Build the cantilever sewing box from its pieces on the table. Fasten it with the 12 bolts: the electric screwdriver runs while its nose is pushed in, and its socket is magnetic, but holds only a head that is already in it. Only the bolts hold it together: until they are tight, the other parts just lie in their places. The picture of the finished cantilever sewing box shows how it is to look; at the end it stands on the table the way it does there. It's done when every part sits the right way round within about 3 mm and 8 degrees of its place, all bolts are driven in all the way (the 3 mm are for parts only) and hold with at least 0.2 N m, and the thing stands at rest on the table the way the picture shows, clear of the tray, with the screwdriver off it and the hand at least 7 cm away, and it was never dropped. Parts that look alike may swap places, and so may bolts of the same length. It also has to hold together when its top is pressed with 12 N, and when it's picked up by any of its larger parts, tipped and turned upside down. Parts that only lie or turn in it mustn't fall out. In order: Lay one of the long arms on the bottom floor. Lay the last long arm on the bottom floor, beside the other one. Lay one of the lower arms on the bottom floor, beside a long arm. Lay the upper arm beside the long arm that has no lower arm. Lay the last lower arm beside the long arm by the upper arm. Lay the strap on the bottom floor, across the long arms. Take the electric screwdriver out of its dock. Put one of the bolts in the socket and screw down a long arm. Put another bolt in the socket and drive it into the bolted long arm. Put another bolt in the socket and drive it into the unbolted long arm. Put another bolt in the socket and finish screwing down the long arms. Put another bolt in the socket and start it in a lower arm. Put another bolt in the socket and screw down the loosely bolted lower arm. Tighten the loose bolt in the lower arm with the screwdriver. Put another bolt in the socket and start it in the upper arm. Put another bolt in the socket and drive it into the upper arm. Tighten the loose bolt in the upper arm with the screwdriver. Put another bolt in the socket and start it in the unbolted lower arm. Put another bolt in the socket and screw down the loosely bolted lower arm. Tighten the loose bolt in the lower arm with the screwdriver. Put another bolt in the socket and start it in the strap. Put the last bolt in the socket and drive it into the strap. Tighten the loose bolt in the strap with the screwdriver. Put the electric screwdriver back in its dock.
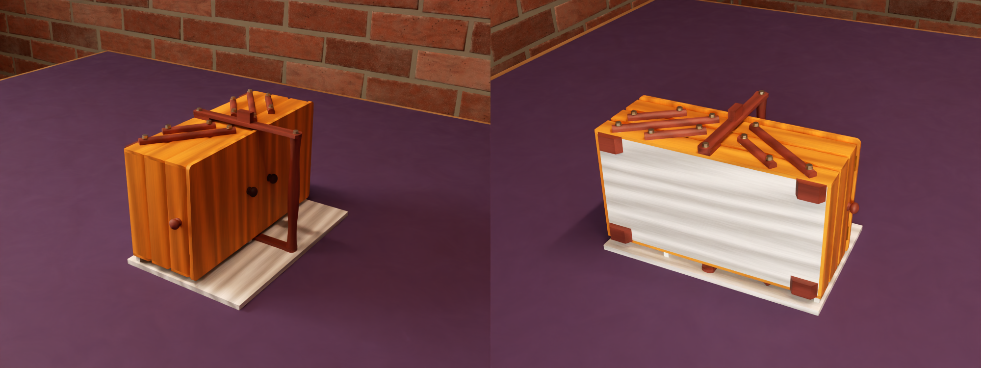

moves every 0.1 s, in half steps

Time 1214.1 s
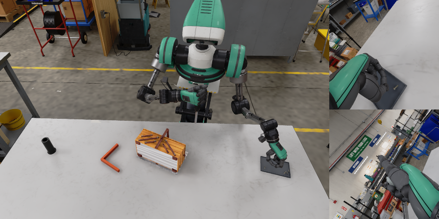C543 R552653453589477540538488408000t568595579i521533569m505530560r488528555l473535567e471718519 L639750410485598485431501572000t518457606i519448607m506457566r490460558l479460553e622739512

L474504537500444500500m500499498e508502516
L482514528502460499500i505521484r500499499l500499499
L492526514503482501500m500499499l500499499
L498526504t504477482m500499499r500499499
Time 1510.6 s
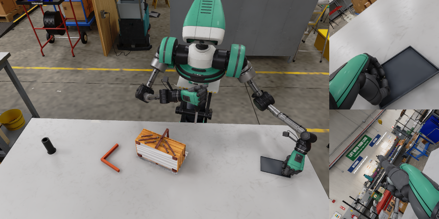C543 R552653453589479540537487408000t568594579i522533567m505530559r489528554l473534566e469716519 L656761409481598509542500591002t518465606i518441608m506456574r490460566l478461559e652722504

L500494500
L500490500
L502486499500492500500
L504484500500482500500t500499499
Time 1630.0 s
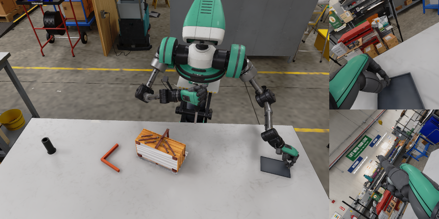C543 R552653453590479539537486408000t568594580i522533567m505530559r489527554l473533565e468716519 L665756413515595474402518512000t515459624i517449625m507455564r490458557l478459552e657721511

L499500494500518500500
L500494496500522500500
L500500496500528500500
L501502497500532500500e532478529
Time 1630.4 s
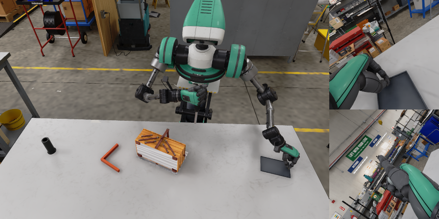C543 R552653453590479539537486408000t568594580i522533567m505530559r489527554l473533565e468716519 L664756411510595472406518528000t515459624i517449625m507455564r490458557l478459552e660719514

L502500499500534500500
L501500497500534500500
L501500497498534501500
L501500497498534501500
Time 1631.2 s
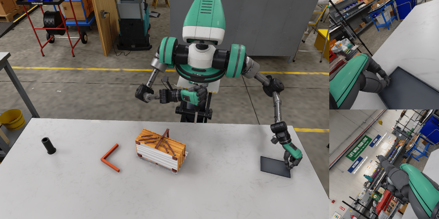C543 R552653453590479539537486408000t568594580i522533567m505530559r489527554l473533565e468716519 L664756410496596472429517569000t515459624i517449625m507455564r490458557l478459552e670710524

L500502496510532505500e522464498
L500502496510532505500
L500502496509530504500
L498504497507530503500
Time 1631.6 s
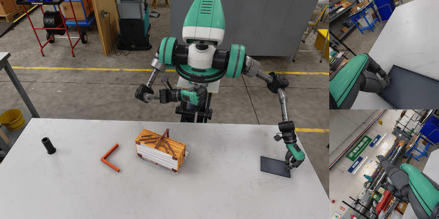C543 R552653453590479539537486408000t568594580i522533567m505530559r489527554l473533565e468716519 L663756410487597481446509584000t515459624i517449625m507455564r490458557l478459552e674703523

L498500497504532502500
L497500499501534502500
L499500498501534502500e510468494
L499500498500532500500
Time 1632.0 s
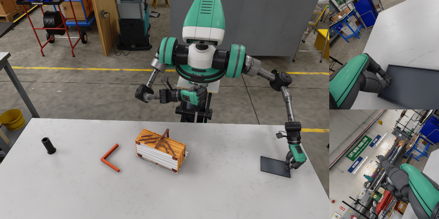C543 R552653453590479539537486408000t568594580i522533567m505530559r489527554l473533565e468716519 L662756409482597487468507594000t515459624i517449625m507455564r490458557l478459552e677697522

L499500498500532500500
L497500499500532500500
L497500499500534500500
L497500499500534500500
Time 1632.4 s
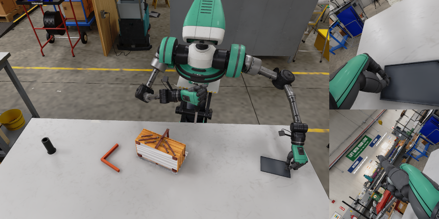C543 R552653453590479539537486408000t568594580i522533567m505530559r489527554l473533565e468716519 L662756409480598491491507599000t515459624i517449625m507455564r490458557l478459552e678693520

L496500500500532500500
L496500500500532500500
L494498501500534500500
L491498501500528500500
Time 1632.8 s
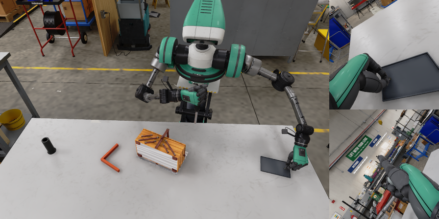C543 R552653453590479539537486408000t568594580i522533567m505530559r489527554l473533565e468716519 L661756409479598496514507599000t515458624i517450625m507455564r490458557l478459552e676695517

L491498501500520500500i501507498
L492500502t501494498
L493500504500504500500
L491500505
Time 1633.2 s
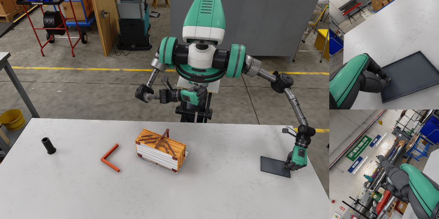C543 R552653453590479539537486408000t568594580i522533567m505530559r489527554l473533565e468716519 L659756410478598499523507597000t515458624i517451625m507455564r490458557l478459552e675697516

L491498505t501495499i501505499m500500501r500500501l500500501
L491498505m500501502r500500502l500501501
L493500504t501496499i501502499m500501503l501501502e504492502
L495500503t500498500i499499501m500501505r500501504l501501503
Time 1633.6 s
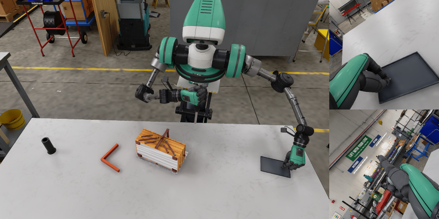C543 R552653453590479539537486408000t568594580i522533567m505530559r489527554l473533565e468716519 L657756411478598499523507597000t515459625i517451625m507456566r490458559l478460553e676696517

L495500503i499498501m500500505r500501505l501501504
L495496503t501495499i500502499m500500505l500501504
L497490502t501491497i501508497m499500500r500500499l499500500
L502480499m500500497l500500498
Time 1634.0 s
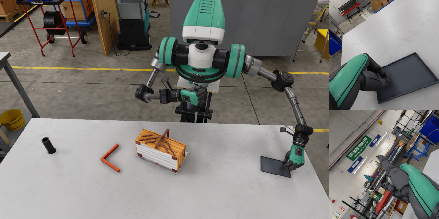C543 R552653453590479539537486408000t568594580i522533567m505530559r489527554l473533565e468716519 L657755411478598499523507597000t514457624i517450625m506456571r490459563l479461557e676695517

L505474497r500500497
L508474498m500500497r500500497l501499498
L510474496m500500497l501499498
L508480498m500500497r500499498l500499498
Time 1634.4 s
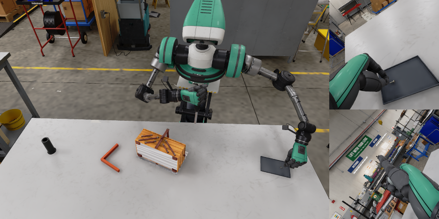C543 R552653453590479539537486408000t568594580i522533567m505530559r489527554l473533565e468716519 L658750410478598499523507597000t514457624i517450625m506456567r490459559l479460554e677693517

Lm500499498r499499498l500499498
hold
hold
hold
Lr500499500
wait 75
Lt501497499i500501500
Lt500513503i498482504m500501502r500500501
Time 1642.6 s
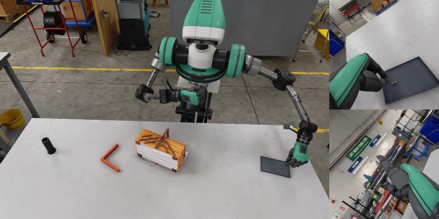C543 R552653453590479539537486408000t568594580i522533567m505530559r489527554l473533565e468716519 L658749410478598499523507597000t514457624i517449625m506455565r490457558l479459552e677693517

Lt499531503i497465503m500501505r500500502l500500501
Lt501544501i498454499m500500506r500503504l501501504
Lt501541497r500501504l500501503
Lt501527496i501483497m500499503l500502505
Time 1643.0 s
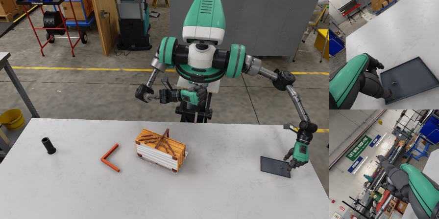C543 R552653453590479539537486408000t568594580i522533567m505530559r489527554l473533565e468716519 L658749410478598499523507597053t515499626i514405627m506456571r490459562l479460555e677693517

Lt500514497i501489497m500501504r500500502l500501504
Li501493498m500501503r500500502l501501503
Lr500500502l500500502
Lr500500502l500500501
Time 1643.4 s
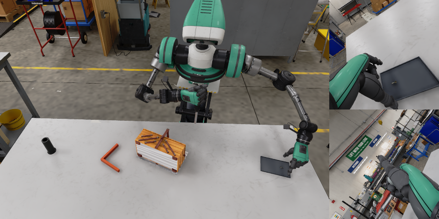C543 R552653453590479539537486408000t568594580i522533567m505530559r489527554l473533565e468716519 L658749410478598499523507597072t515512623i515395624m506457574r490459564l479461560e677693517

hold
Lr500501501
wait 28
L500496500t501492501i500503501
L500488500t501487502i500508502
L500482500t501486500i500511501
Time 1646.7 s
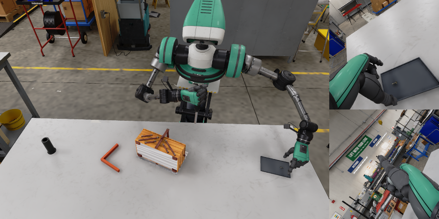C543 R552653453590479539537486408000t568594580i522533567m505530559r489527554l473533565e468716519 L658748410478598499523507597059t515502625i515401625m506457574r490460566l479461560e677692517

L501486502t500488495i500513499
L501492502500502500500t500489488i500511493
Lt500489484i500512486
Lt501491487i501511484
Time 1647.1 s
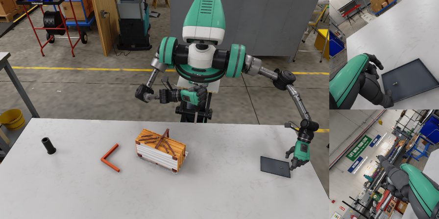C543 R552653453590479539537486408000t568594580i522533567m505530559r489527554l473533565e468716519 L659746410478598499524507597034t516487611i515419615m506457574r490460566l479461560e677692517

L500500500502502499500t501489493i501510490
L500502500t501489498i501510496
L500502500500502500500t501489499i501510499
Lt501492500i502512500
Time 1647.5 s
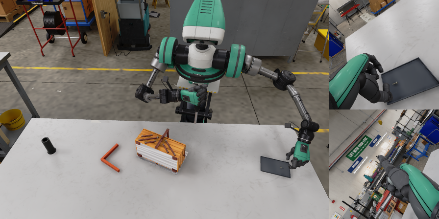C543 R552653453590479539537486408000t568594580i522533567m505530559r489527554l473533565e468716519 L659747410479598500525506597015t517474607i517432608m506457574r490460566l479461560e677692516

L500502500500502500500t500495500i501512500
L500504500t500497500i501505500
L500504500500502500500t500495500i500504500
L498502501t500499500i500502500
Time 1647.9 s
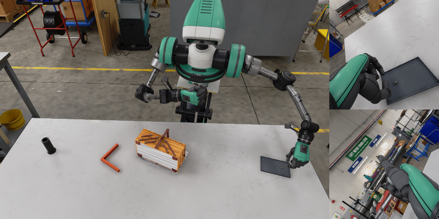C543 R552653453590479539537486408000t568594580i522533567m505530559r489527554l473533565e468716519 L659748410479598500527506596004t518468607i518440608m506457574r490460566l479461560e677692516

L499502503502502499500t500498497i501509496m500500498r500500499l500500498
L501504502t501489493i503515491m500500497r500500497l501500497
L500504500500502500500t502483490i504516489m500500497
L500504500500504500500t502489495i502507496m500500497r500500497l501499497
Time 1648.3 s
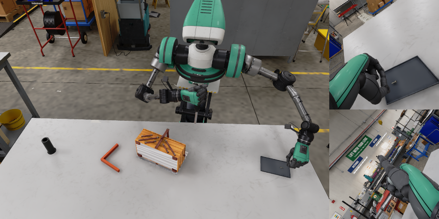C543 R552653453590479539537486408000t568594580i522533567m505530559r489527554l473533565e468716519 L658749410479598501528505596000t518461603i520450603m507457571r490460563l479461557e677692515

L500502500502506499500t499503504i498491505m500500502r500500502l500500502
L500504500504508500500m500500502r500500502l500500502
L500510500506514499500
L502518499505518497500m500500502r500500502l500500501
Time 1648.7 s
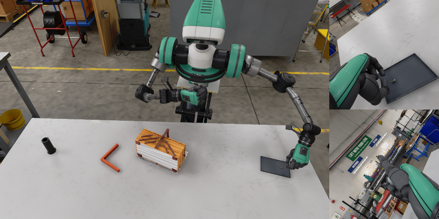C543 R552653453590479539537486408000t568594580i522533567m505530559r489527554l473533565e468716519 L659750410480598506536502593000t517464606i518442608m507457573r490460565l479461559e675693513

L500524500503514498500l500500501
L498526501
L498516501
hold
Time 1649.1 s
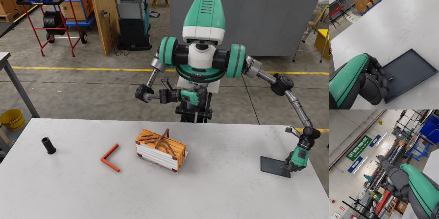C543 R552653453590479539537486408000t568594580i522533567m505530559r489527554l473533565e468716519 L658755410481598508540500592001t517465607i518441608m507457574r490460566l479461559e673697510

hold
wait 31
L499502503
L498512504502498499500
L495522503502496499500e501500502
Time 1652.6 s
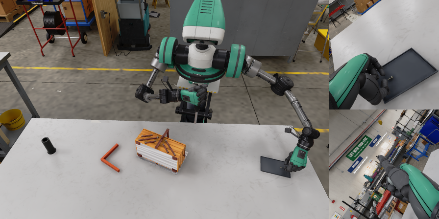C543 R552653453590479539537486408000t568594580i522533567m505530559r489527554l473533565e468716519 L658756410481598508539500592001t517465607i518441608m507457574r490460566l479461559e673697510

L491530505500496500500
L491528505500496500500
L493522504
L496512500
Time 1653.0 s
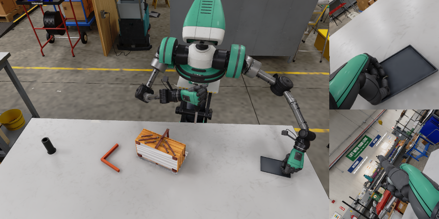C543 R552653453590479539537486408000t568594580i522533567m505530559r489527554l473533565e468716519 L657761411481598508537500593000t517465606i518442608m507457574r490460566l479461559e673698511

hold
L498508501
Lt501500501
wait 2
Lt500500501i500501501
Li500501500
Lt500498499i500503499m500500498r500499498l500500499
Lt501496498i501504498m500500497r500500497l500500497
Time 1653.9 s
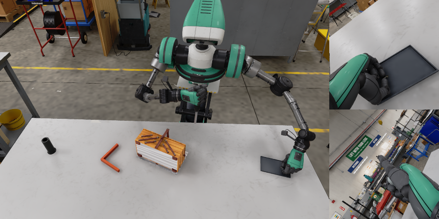C543 R552653453590479539537486408000t568594580i522533567m505530559r489527554l473533565e468716519 L657761411481598508537500593000t518463605i519443607m507457574r490460566l479461559e673698511

Lm500500497r500500497l501500497
Lm500500497r500500497
Lt500499500m500500497r500500497l501499498
Lm500500497r500500497l500500498
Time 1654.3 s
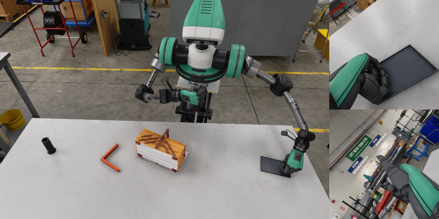C543 R552653453590479539537486408000t568594580i522533567m505530559r489527554l473533565e468716519 L657762411481598508537500593000t518460604i519446605m507457570r490460562l479460556e673698511

Lt500499500i500501500m500500497r500500497l500500498
Lm500500497r500499497l500500498
Lt500498500i500502500m500500497l500499498
Lm500500497r500499498l500499498
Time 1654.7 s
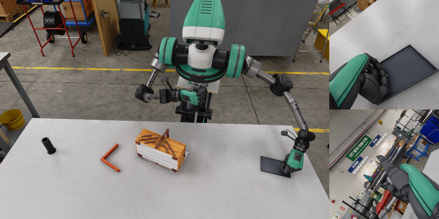C543 R552653453590479539537486408000t568594580i522533567m505530559r489527554l473533565e468716519 L657762411481598508537500593000t518460604i519446605m507457566r490459558l479460553e673698511

Lm500499498r500499498
Lm500499498l500499499
Lr499499499l500499499
Lm500499499r499499499
hold
Lr500499499
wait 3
